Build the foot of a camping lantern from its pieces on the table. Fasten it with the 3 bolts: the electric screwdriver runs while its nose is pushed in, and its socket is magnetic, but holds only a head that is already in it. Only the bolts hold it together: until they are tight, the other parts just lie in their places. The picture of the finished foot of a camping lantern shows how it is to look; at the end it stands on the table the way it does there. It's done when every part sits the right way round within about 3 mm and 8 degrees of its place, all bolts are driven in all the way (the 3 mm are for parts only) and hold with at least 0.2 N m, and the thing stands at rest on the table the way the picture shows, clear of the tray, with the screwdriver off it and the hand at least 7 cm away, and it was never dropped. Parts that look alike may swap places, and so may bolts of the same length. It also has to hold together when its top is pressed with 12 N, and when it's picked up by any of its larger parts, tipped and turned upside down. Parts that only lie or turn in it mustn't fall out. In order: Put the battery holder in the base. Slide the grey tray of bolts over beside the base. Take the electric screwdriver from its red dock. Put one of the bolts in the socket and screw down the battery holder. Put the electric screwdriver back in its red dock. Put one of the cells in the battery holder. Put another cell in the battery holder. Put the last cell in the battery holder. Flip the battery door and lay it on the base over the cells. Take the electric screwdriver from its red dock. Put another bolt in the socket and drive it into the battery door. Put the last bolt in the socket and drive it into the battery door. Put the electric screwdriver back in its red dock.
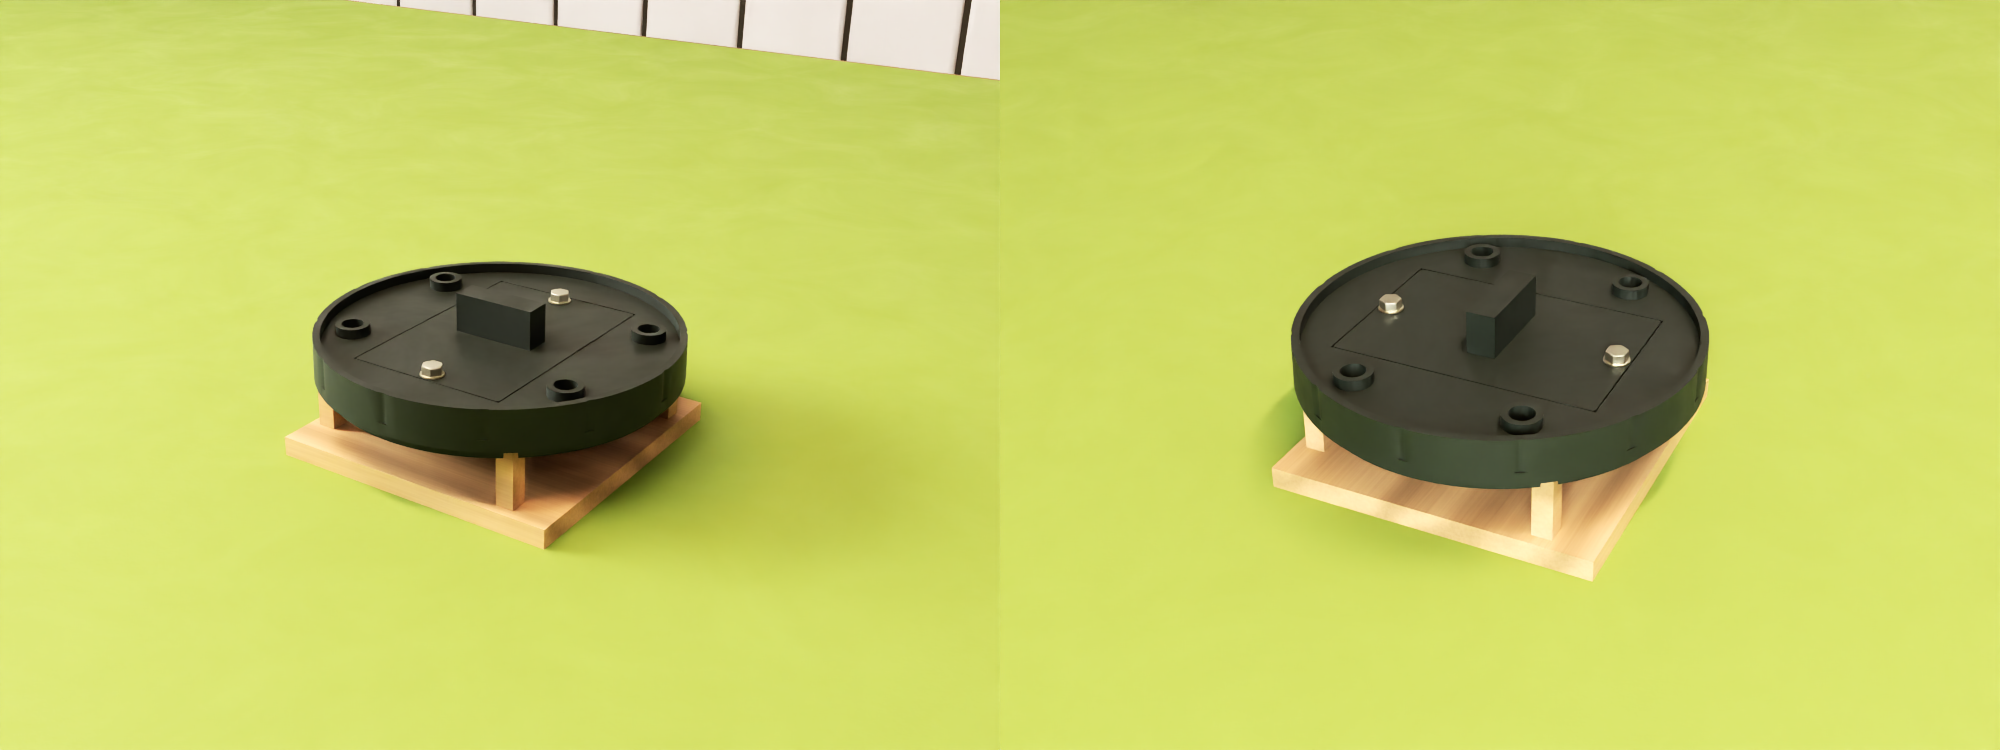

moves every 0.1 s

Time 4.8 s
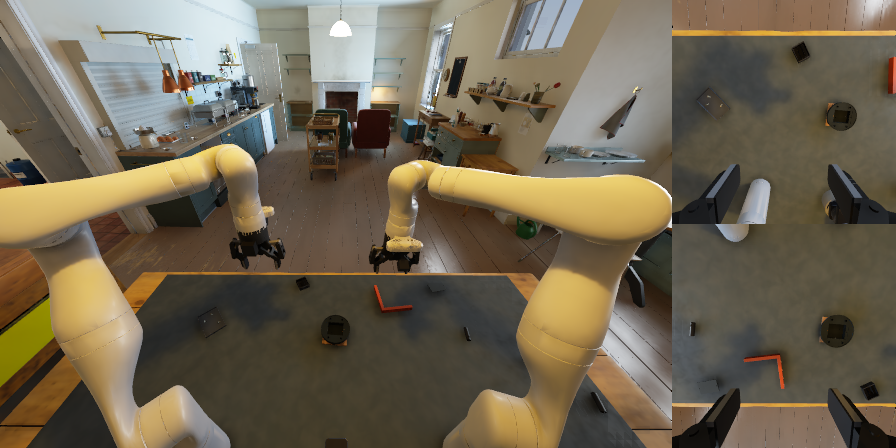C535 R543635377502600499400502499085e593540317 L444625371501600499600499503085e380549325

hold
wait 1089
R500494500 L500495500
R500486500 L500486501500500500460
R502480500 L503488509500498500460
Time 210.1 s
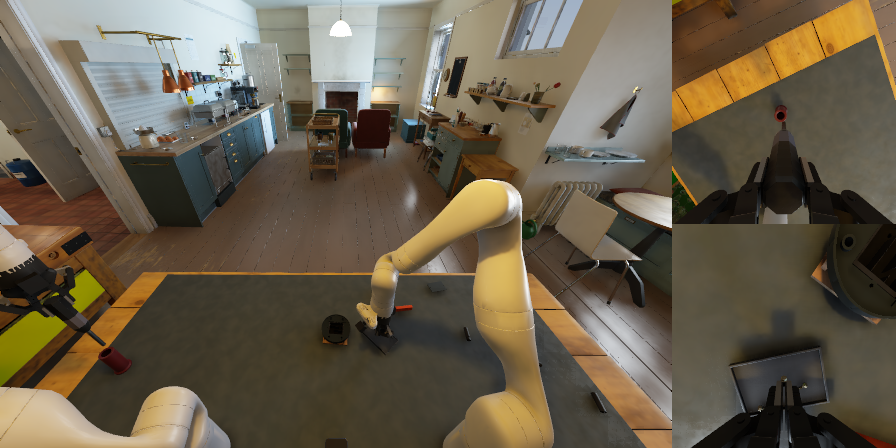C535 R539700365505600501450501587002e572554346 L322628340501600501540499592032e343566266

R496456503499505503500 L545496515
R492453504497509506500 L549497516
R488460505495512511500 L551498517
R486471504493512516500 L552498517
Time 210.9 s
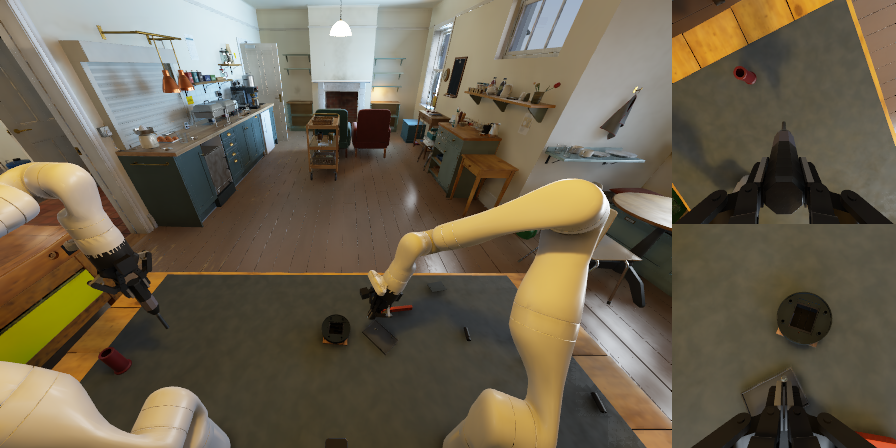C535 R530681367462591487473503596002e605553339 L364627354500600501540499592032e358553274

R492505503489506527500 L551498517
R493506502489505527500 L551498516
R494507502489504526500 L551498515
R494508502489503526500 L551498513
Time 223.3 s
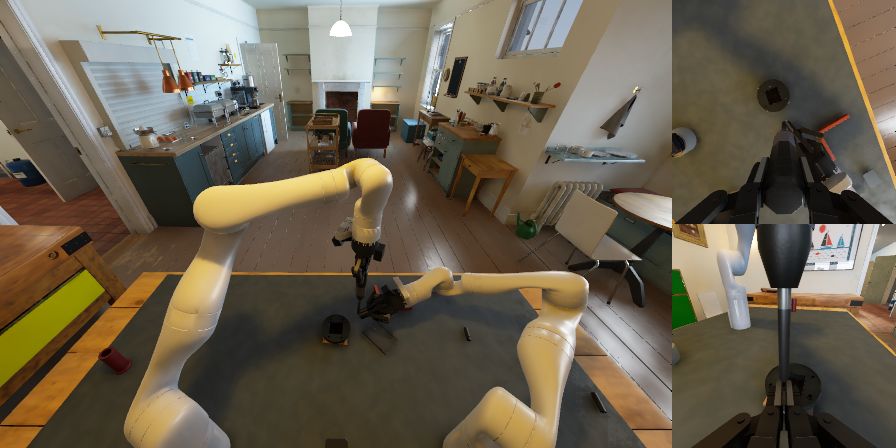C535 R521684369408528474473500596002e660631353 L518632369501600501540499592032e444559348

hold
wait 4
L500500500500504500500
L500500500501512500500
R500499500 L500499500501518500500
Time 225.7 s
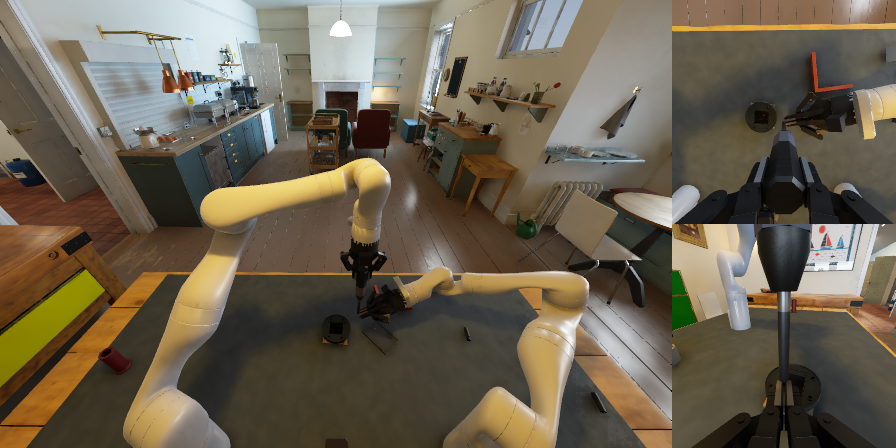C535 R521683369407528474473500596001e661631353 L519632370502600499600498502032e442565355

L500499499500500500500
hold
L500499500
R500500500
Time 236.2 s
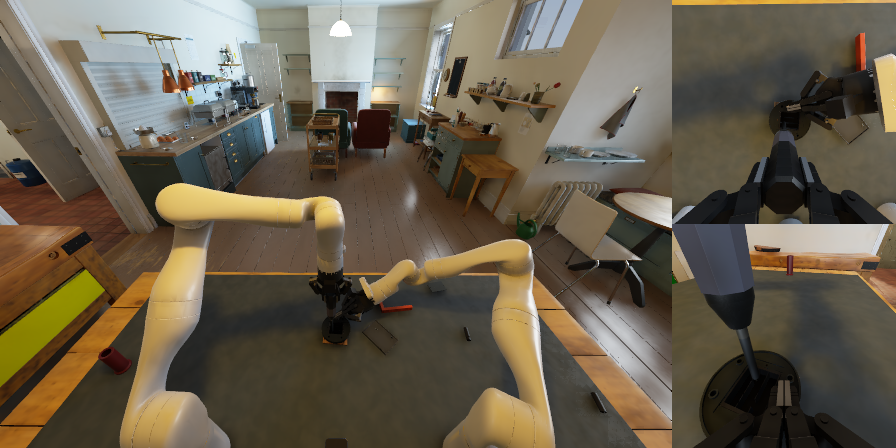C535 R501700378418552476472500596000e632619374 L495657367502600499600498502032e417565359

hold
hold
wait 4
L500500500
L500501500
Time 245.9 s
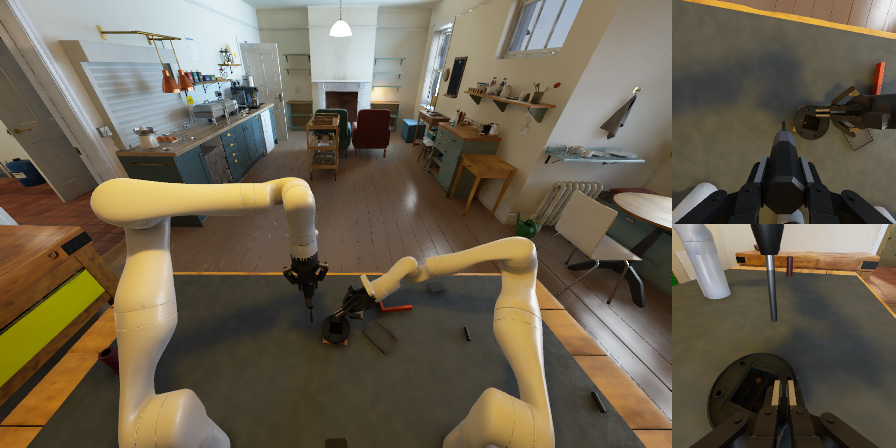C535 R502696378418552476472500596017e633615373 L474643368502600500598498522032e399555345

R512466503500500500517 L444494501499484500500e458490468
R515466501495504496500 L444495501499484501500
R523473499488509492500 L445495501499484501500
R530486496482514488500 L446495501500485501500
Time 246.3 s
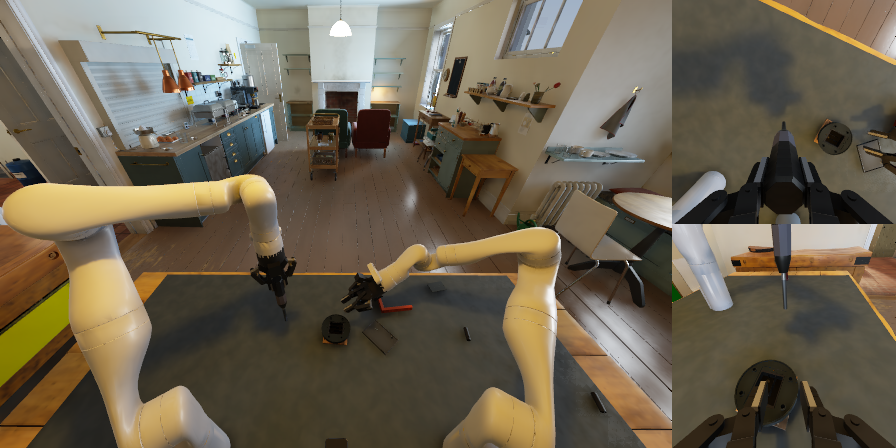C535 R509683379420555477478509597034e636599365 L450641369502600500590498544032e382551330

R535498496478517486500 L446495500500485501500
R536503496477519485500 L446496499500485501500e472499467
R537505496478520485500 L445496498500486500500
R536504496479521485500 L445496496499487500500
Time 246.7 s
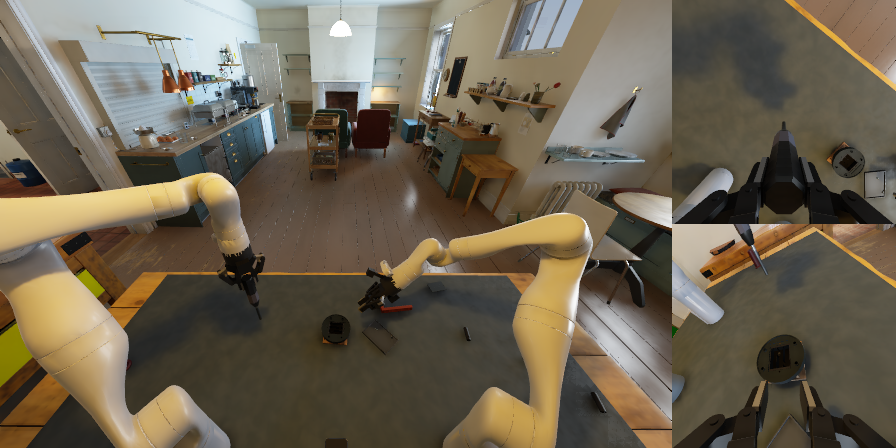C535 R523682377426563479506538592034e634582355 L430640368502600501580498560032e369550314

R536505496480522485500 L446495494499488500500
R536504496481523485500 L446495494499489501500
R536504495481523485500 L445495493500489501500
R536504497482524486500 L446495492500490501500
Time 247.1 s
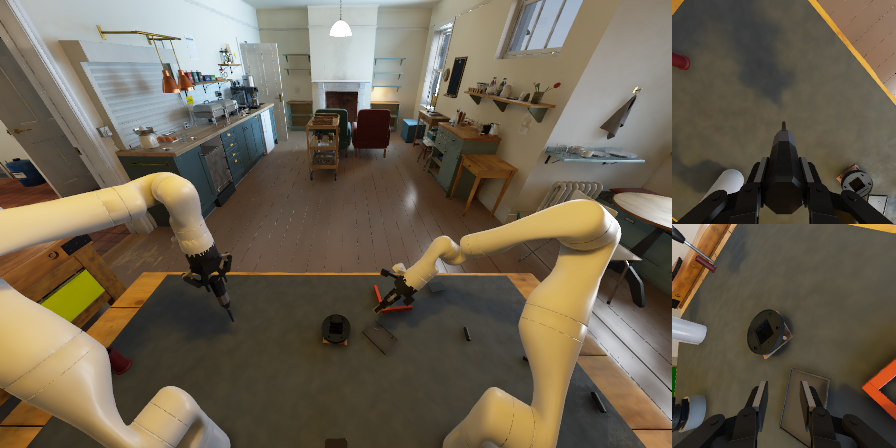C535 R538684375434573482544557569034e627568346 L407638366502600501568498573032e360552300

R536505495482524486500 L446495490500491500500
R537505495484525486500 L447495489499492500500
R536504495485526486500 L446495488500492500500
R537504496485527486500 L447495486500493501500
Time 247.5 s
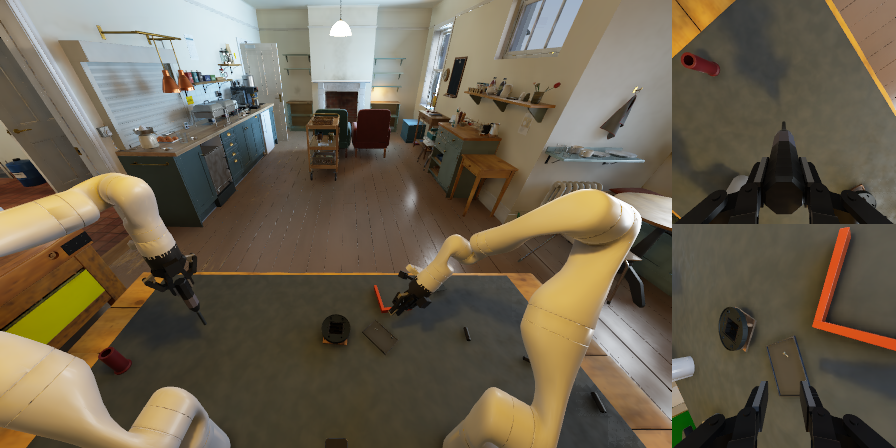C535 R555686373444582486578557526034e620558339 L381636361502600501557498582032e352556287

R536504496486527487500 L448496484500494501500
R537504496487527487500 L448495484500495501500
R537504496488528487500 L448495482499495500500
R536504496489528487500 L448495481499495500500
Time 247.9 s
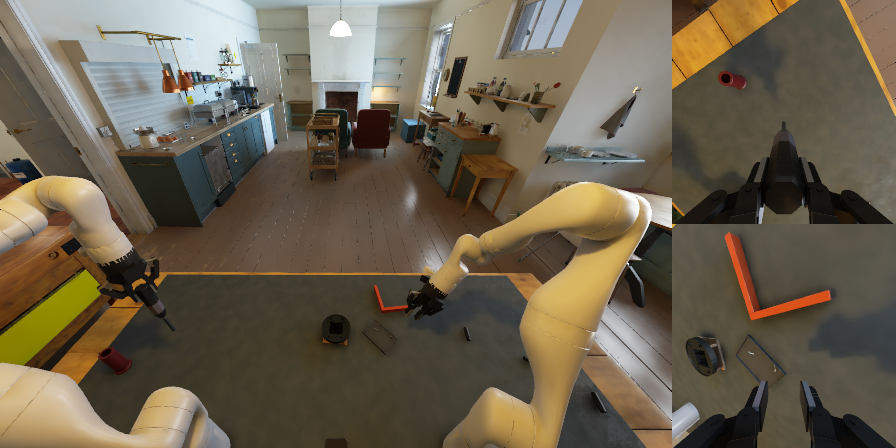C535 R571687371455589490588542481034e612552334 L359634354502600501550498587032e346562276

R536504496490528487500 L448495482500496501500
R535504495490529488500 L449495482500496501500
R536504496492529488500 L450494482500496501500
R536505496493529488500 L450494482500496500500
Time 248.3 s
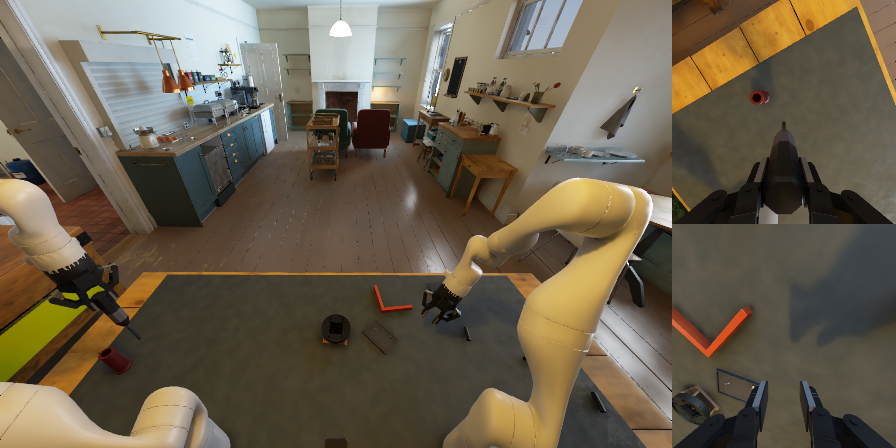C535 R584689370466594493579525444034e606548332 L340633347501600501545498589032e342567268

R536504496494530488500 L449495482500496500500e498504491
R536504495494530489500 L455502484499497501500e501501493
R536504497495530489500 L465512487499497501500
R536504497497531489500 L479525493500498501500
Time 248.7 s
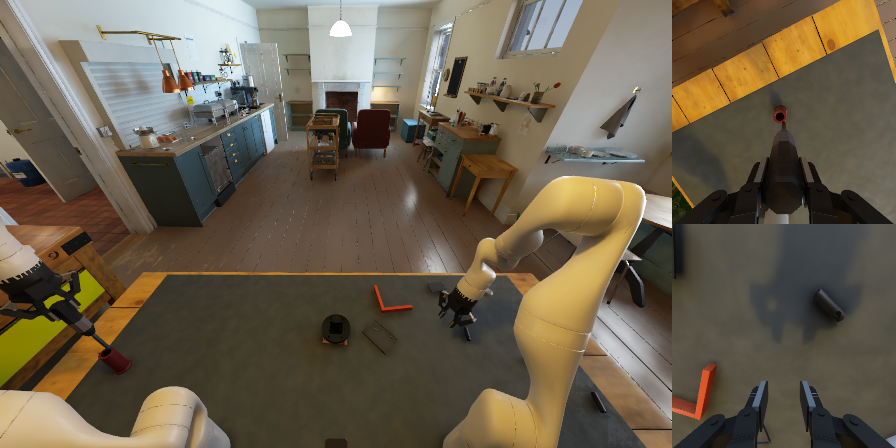C535 R601691368481598497544506411034e600547331 L318634339502600501540499592032e341569265

R536504496498531490500 L491534497
R536506496498531490500 L500537500
R535508496499531490500 L502537501
R530513496500527492500 L501533500
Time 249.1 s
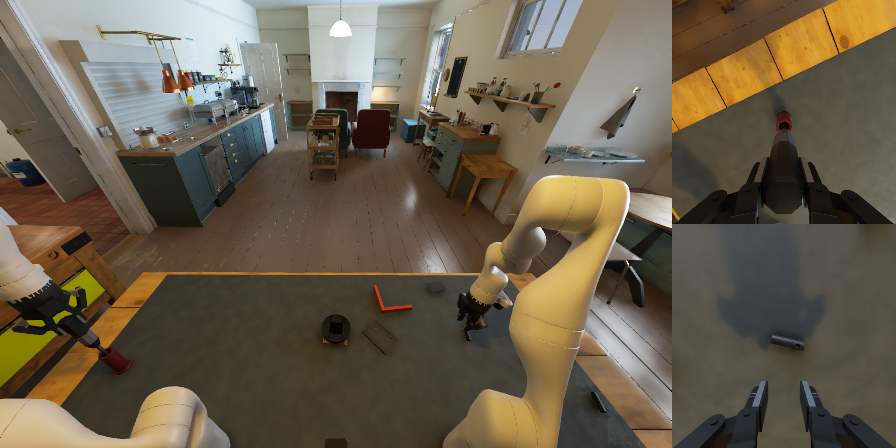C535 R614693367492600500506500400034e597547333 L316647338501600501539499592032e337575262

R522518498501519494500 L500526500
R512520498500510496500 L500518501
R505517499500504498500 L501513501
R502511500 L501510501
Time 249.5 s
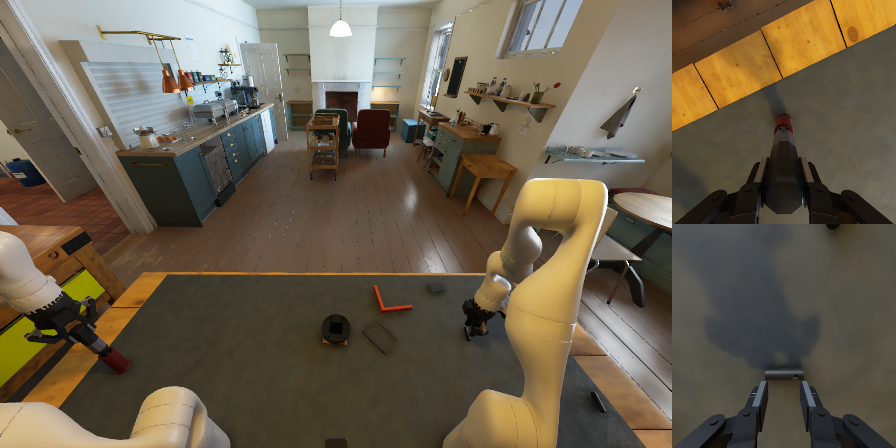C535 R623701367500600501481501402034e598551339 L316659338501600501539498592032e334579261

L500508500e495507499
L499505500
R499500499 L500501500500500500525
L500500500
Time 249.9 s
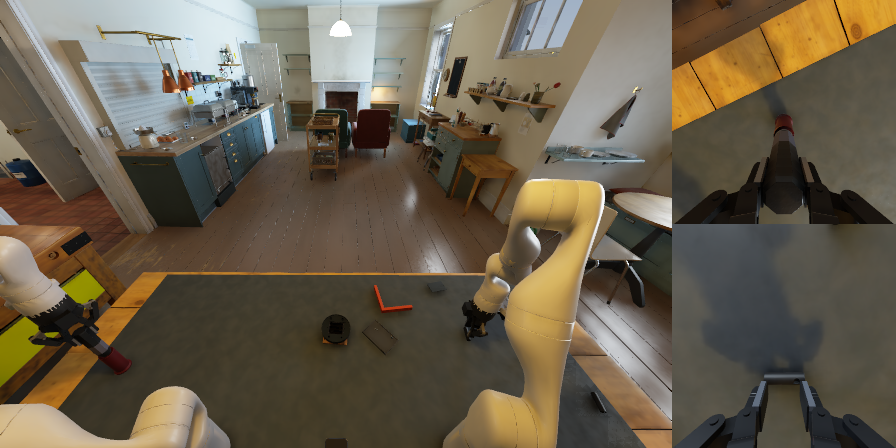C535 R623702367500600502481502402034e599552340 L316662338501600501539499592032e333581261

hold
L500500500
hold
hold
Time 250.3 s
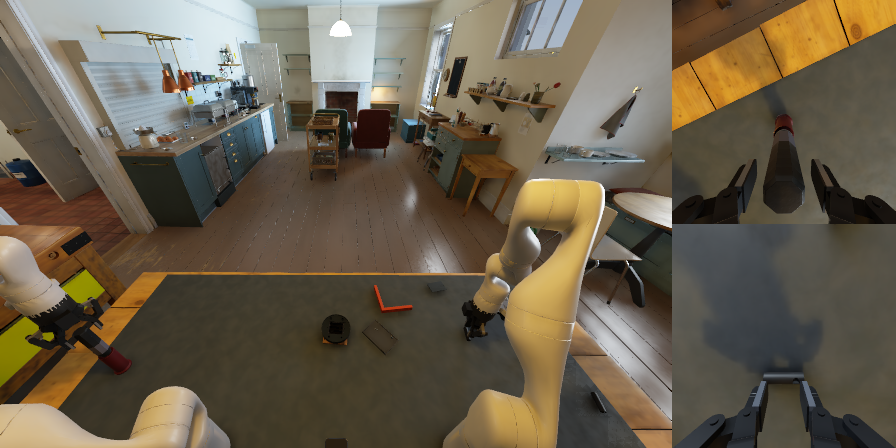C535 R623702367500600502481502402034e599552340 L316662338501600501539499592057e333581261

hold
hold
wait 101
R499502501 L500495500
R497505501 L500488500
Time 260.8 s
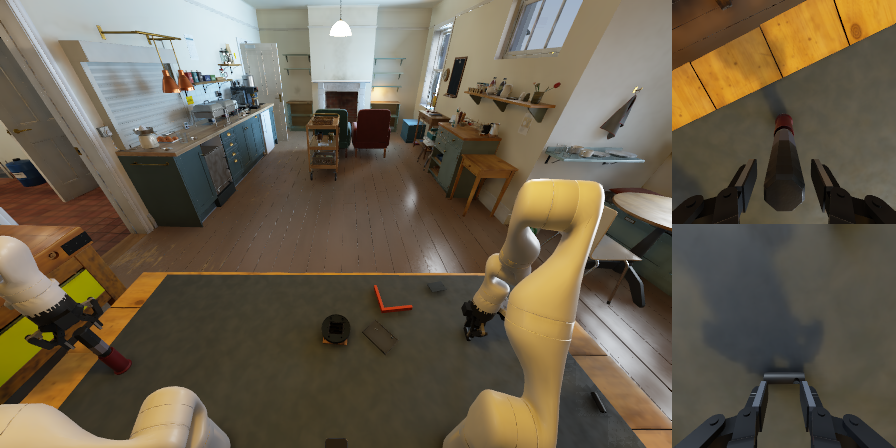C535 R623702367500600502481502402034e599552340 L316661338501600501539499592057e333580261

R497507501 L500480500
R498506500 L500476499
R499505500 L500475500
R500504500 L500477500
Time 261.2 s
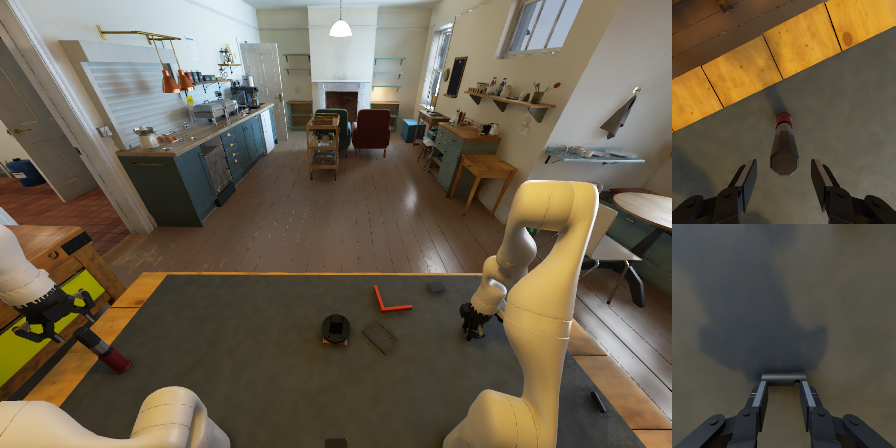C535 R621705367500600502481502402034e599553342 L316651338501600501539498592057e336576261

R502503500 L500482501
R505502500 L500488500
R506502499 L500494500
R507502499
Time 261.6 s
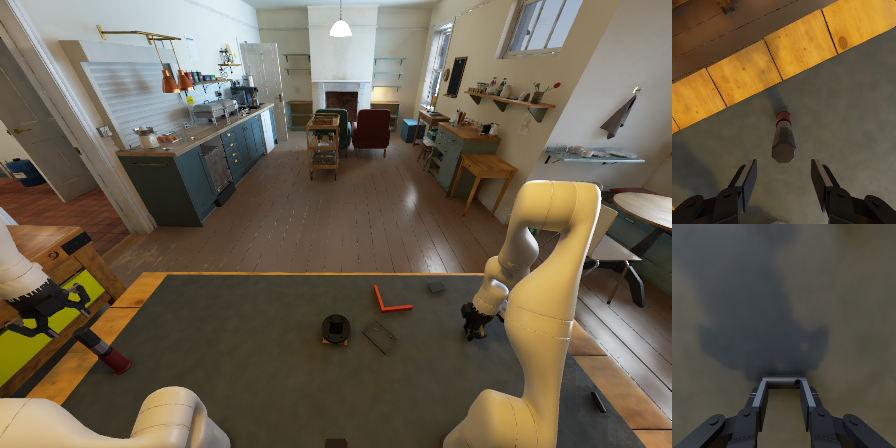C535 R623705367500600502481502402034e600553342 L316646338501600501540498592057e338573262

R506502499
R506502499
R507502498
R507502498
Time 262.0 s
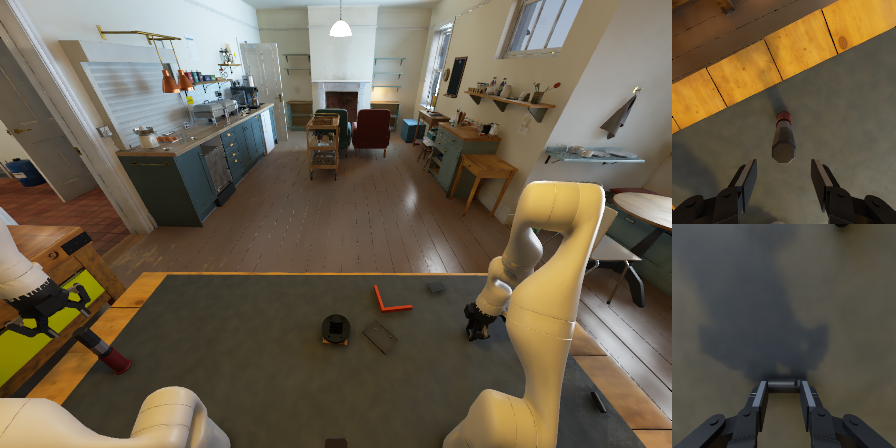C535 R626705366500600502481502402034e602554342 L316646338501600501539499592057e338573262

R506502499
R505502499
hold
R502502500500500500523
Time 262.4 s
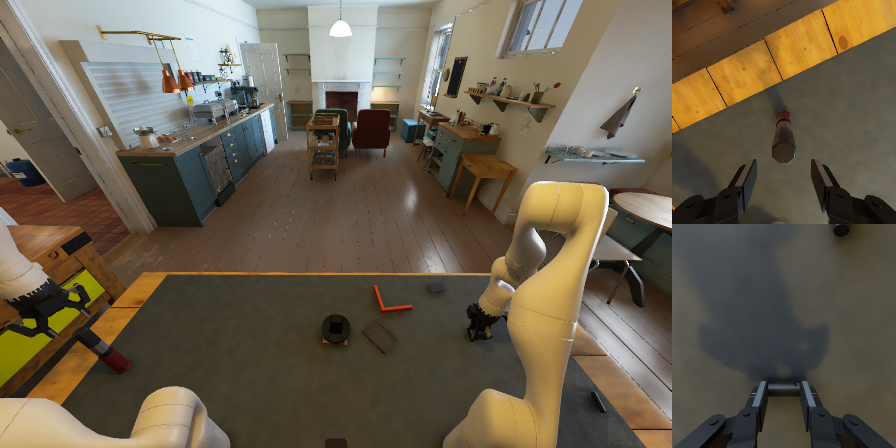C535 R627705366500600502481502402034e604554341 L316646338501600501539499592057e338573262

R500499500
R500495500
R498492500
R496492501
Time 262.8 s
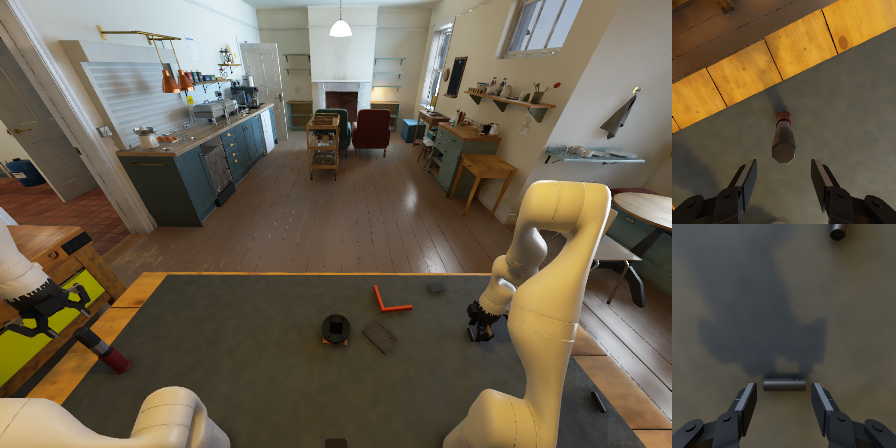C535 R627703366500600502481502402057e603553340 L316646338501600501539499592057e338573262

R495496501
hold
hold
hold
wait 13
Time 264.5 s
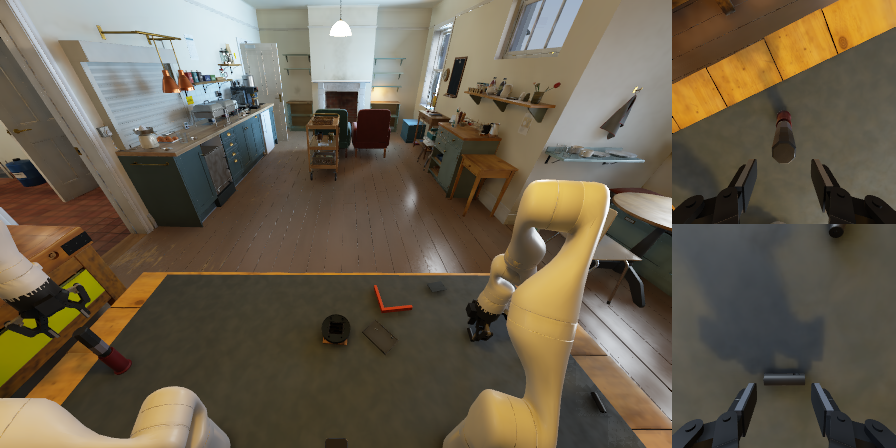C535 R626702366500600502481502402057e601552340 L316646338501600501539499592057e338573262

R500501500499500496500
R499502500498500490500
R497504499497500486500
R498505499497500485500
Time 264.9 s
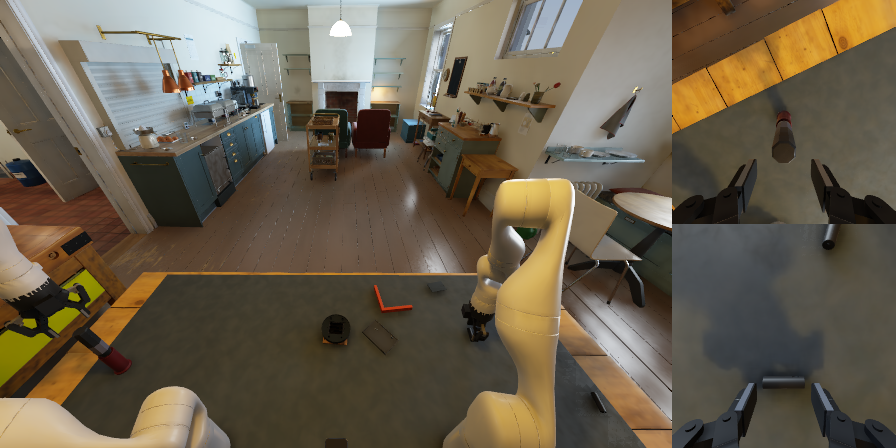C535 R626704366514599499481501402057e591553344 L316646338501600501539499592057e338573262

R499505500497499487500
R499504501498499491500
R500504501499500494500
R500505500
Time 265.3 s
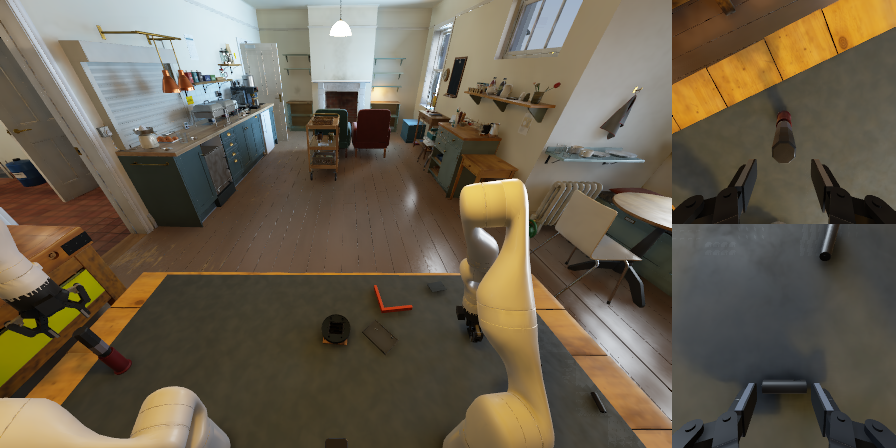C535 R626706366525597497481501402057e577557349 L316646338501600501539499592057e338573262

R500505499
R500504499
R500503499
hold
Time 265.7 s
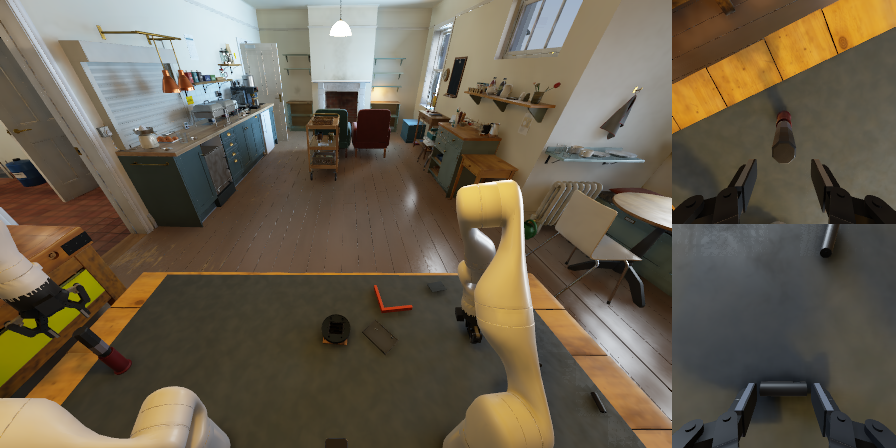C535 R626707366526597496481501402057e577558351 L316646338501600501539499592057e338573262

hold
R500500500500500500484
hold
hold
hold
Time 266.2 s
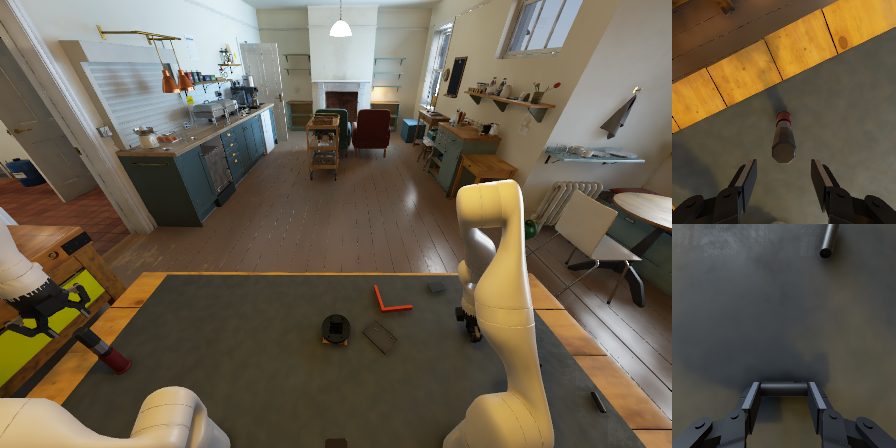C535 R626707366526597497481501402048e577558351 L316646338501600501539499592057e338573262

hold
hold
R500500500500500500490
hold
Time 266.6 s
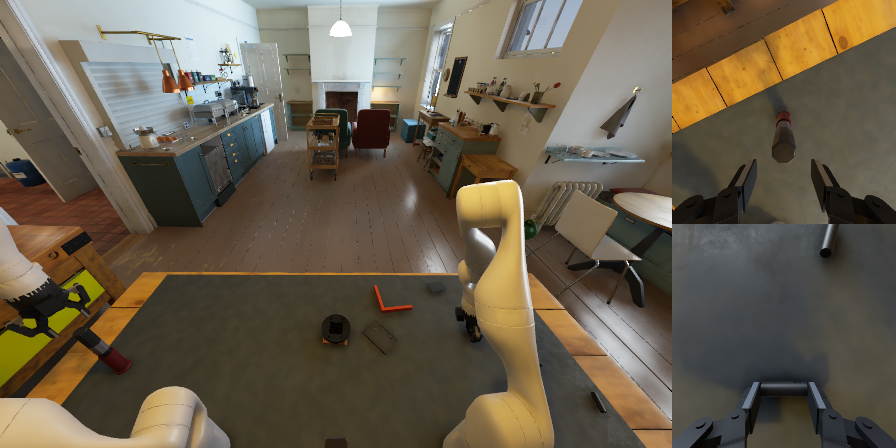C535 R626707366526597496481501402047e577558351 L316646338501600501539499592057e338573262

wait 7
R500495500
R499486500500499500500
R495475501499495501500
R488468501497488501500
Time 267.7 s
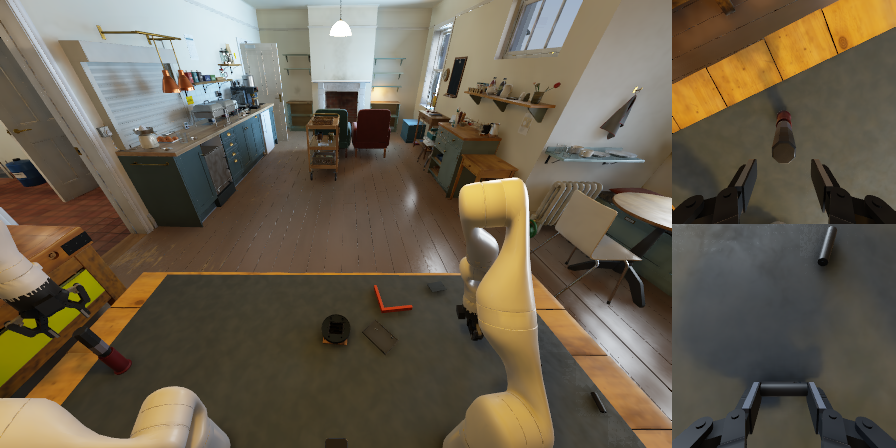C535 R625702366525597497485501401047e575554346 L316646338501600501539499592057e338573262

R481468501495480501500
R474477501493472502500
R470487501491468503500
R468494501491467503500
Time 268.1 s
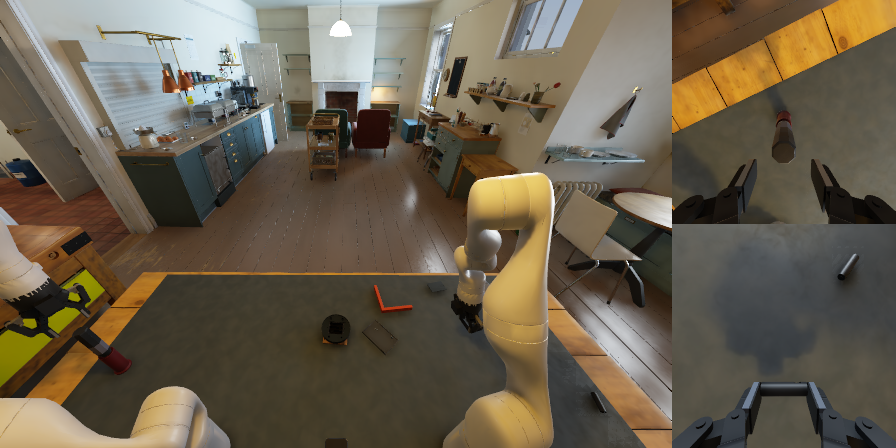C535 R615691366523597497522492403047e572547334 L316646338501600501539499592057e338573262

R468497501492467503500
R468499501493467503500
R468499500493467503500
R468500500493467503500
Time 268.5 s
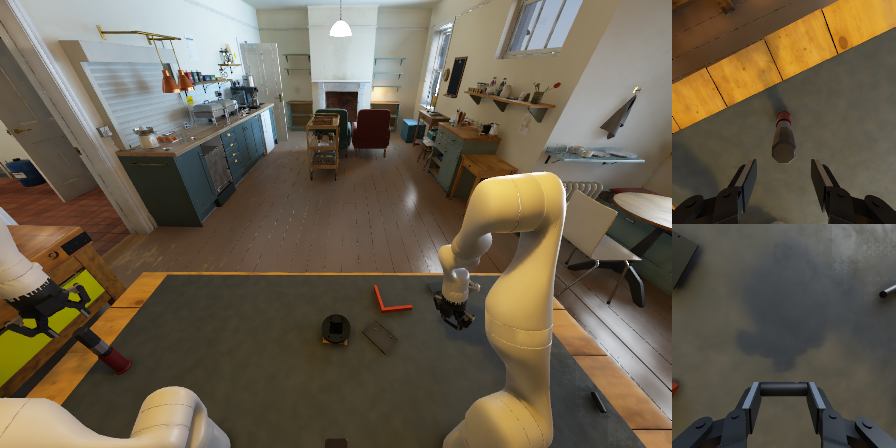C535 R603690366521598497560485422047e571545329 L316646338501600501539499592057e338573262

R468500500493467503500
R469500501493467503500
R469499501494467503500
R469499502494467503500
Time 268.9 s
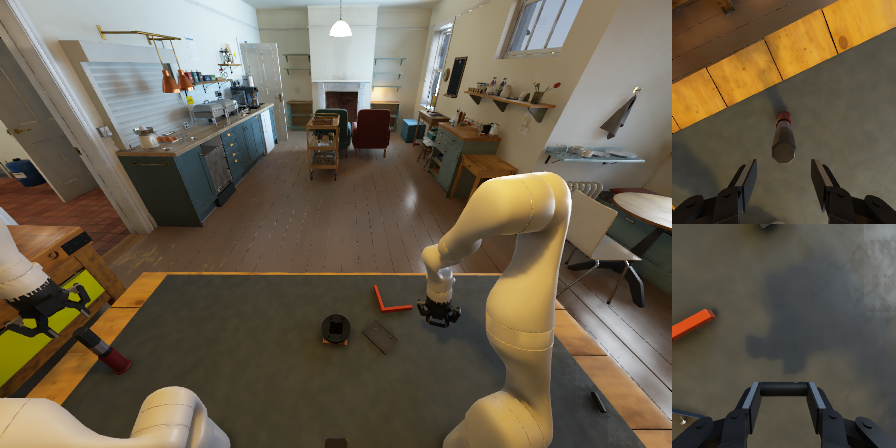C535 R589690365518598497593482468047e570544328 L316646338501600501539499592057e338573262

R468499502494467503500
R468499501493467503500
R468500500494466503500
R469499500494466503500
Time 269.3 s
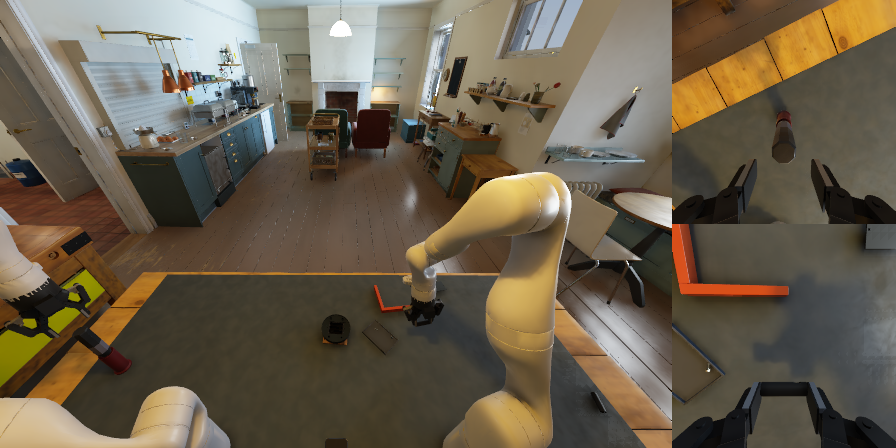C535 R576690366516599497597484518047e570544327 L316646338501600501539499592057e338573262

R468499501494467503500
R468499501494467503500
R469500500495467503500
R469500500495467503500
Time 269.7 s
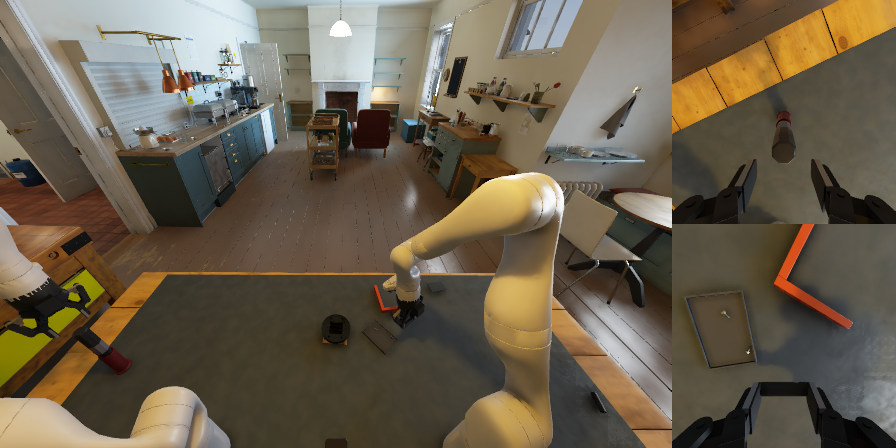C535 R564689366515599496581490558047e570545329 L316646338501600501539499592057e338573262

R469500500495467502500
R469500502495467502500
R468500502495466503500
R468500501495466503500
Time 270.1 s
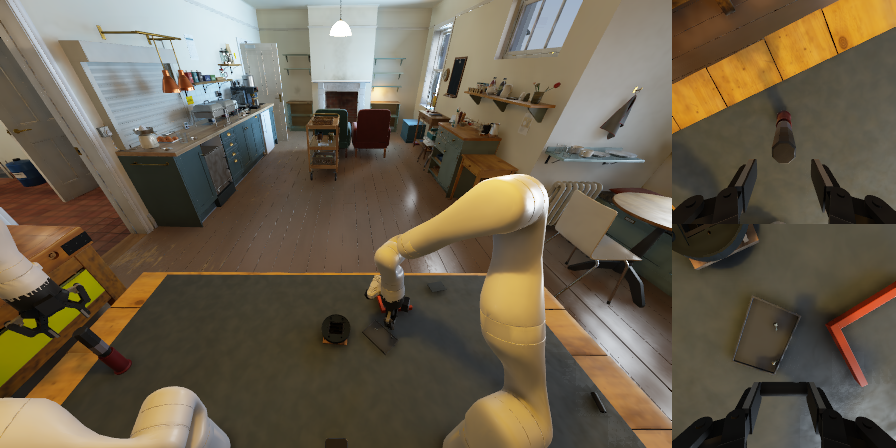C535 R550689367513599496537499593047e569547333 L316646338501600501539499592057e338573262

R468499501496467502500
R469499501496467502500e499508514
R468500500496466502500
R468499501496466502500
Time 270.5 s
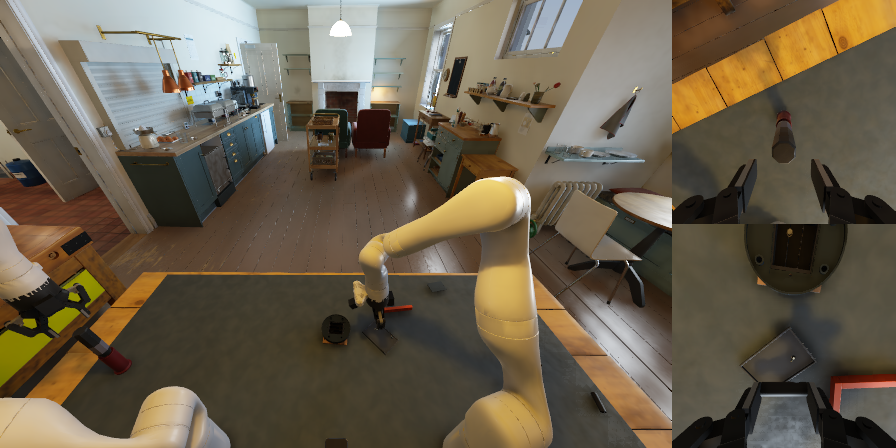C535 R537688368512599496488505599047e568550338 L316646338501600501539499592057e338573262

R467500500496467502500
R469500501496467502500
R469500501497466502500
R469499502497466502500
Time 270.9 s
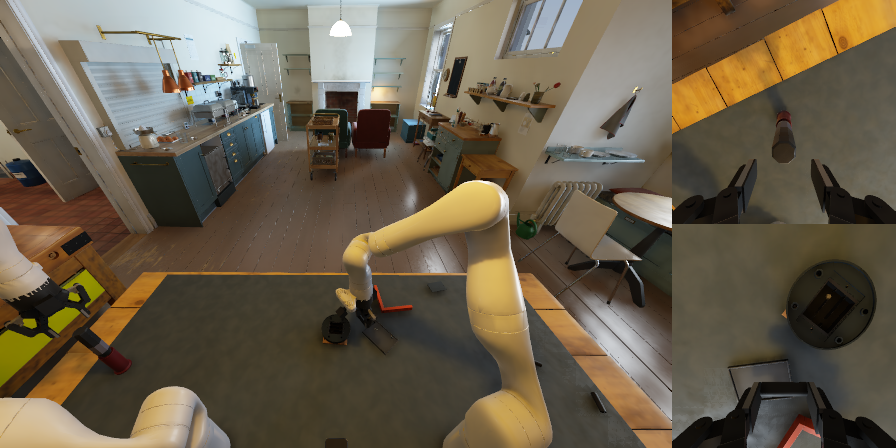C535 R523688369511599497441509580047e566554344 L316646338501600501539499592057e338573262

R469499501497466502500
R469499501497467502500
R468501500498467502500
R469503500498467501500
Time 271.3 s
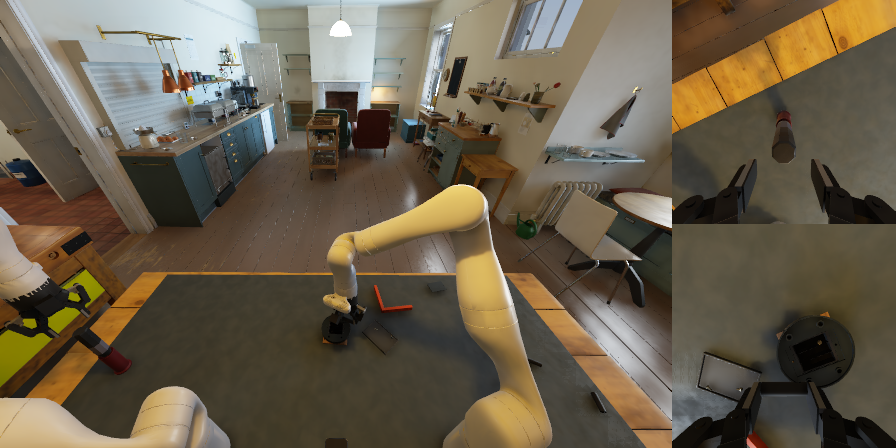C535 R509688369510600498410510542047e562560351 L316646338501600501539499592057e338573262

R472508500498471501500
R479516500498478501500
R487520499499486501500
R494517500500493501500
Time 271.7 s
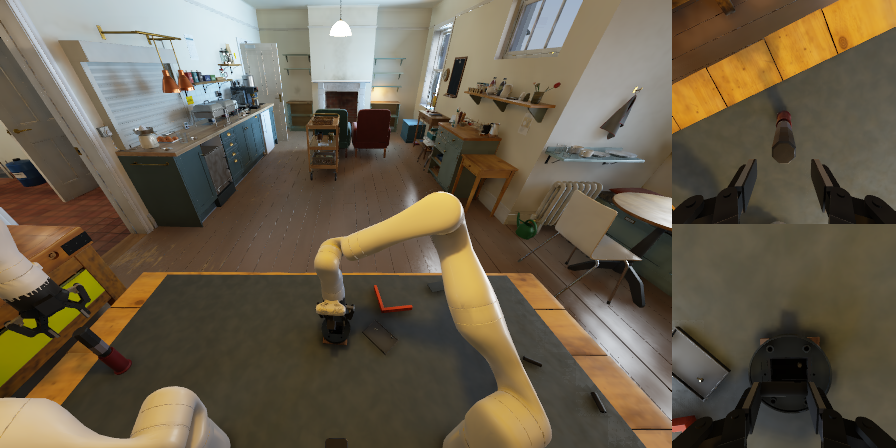C535 R500693369509600498401510511047e557568357 L316646338501600501539499592057e338573262

R498510500
R500506500
R500501500
hold
